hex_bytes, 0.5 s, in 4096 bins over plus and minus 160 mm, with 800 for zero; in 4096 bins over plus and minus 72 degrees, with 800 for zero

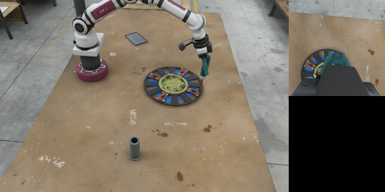R 287 656 863, 32 95 -4, -11 0 -99, 28. Camera 1563, 0 69 72, 100 0 0

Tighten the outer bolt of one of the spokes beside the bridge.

7B88AA7BE89085B831FFF
